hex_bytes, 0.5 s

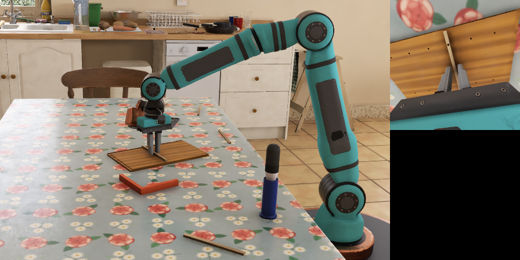R -122 609 1701, 1 100 0, -83 0 -56, 15. Base. Camera 1395, 1 30 95, 100 -3 0

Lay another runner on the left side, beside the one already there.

C0393468080683F748D31800800800
